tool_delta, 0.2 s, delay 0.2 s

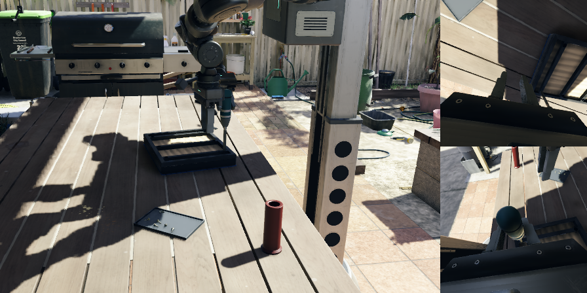R 24 346 1341, 24 64 -73, -95 0 -32, 36. L -30 362 1161, 0 100 0, -35 0 94, 28. Base. Camera 543, 1 34 94, 100 -2 0

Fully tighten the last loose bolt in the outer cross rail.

R504501497502500499465 L500500500 B500500500
